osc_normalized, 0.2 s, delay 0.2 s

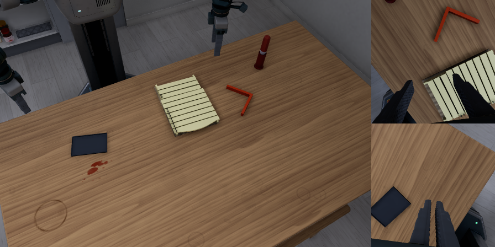R 484 -399 218, 0 0 -100, -94 -35 0, 10. L 529 392 248, 0 -1 -100, 91 -41 0, 76. Base. Camera 1363 -197 1133, -50 27 -82, 46 89 2

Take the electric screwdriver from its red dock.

[0.000, 0.000, 0.000, 0.000, 0.000, 0.000, 0.85, -0.001, 0.282, 0.035, 0.005, 0.004, 0.170, -0.19, 0.000, 0.000, 0.000]
